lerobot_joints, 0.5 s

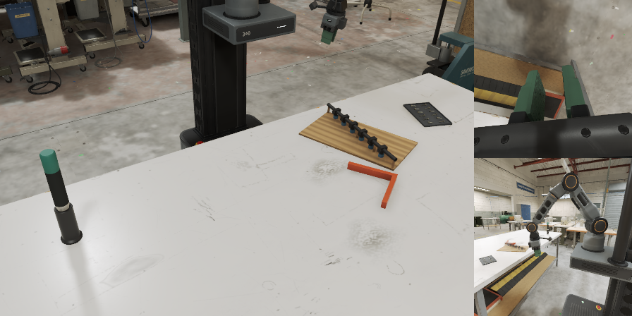R joints -28 33 112 0 44 0, 403 185 129, -16 -8 -98, -46 89 0, 24. Torso joints 525. Base. Camera 1702 -951 732, -72 40 -57, 49 87 -1
{"j1.pos": -28.3, "j2.pos": 33.2, "j3.pos": 112.3, "j4.pos": 0.1, "j5.pos": 44.3, "j6.pos": 0.3, "grip.pos": 26, "t1.pos": 525.3, "forward.pos": 0.0, "left.pos": 0.0, "turn_left.pos": 0.0}

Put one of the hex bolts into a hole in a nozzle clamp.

{"j1.pos": -28.1, "j2.pos": 33.2, "j3.pos": 112.2, "j4.pos": 0.1, "j5.pos": 44.5, "j6.pos": 0.0, "grip.pos": 26, "t1.pos": 525.3, "forward.pos": 33.8, "left.pos": 0.4, "turn_left.pos": 1.0}
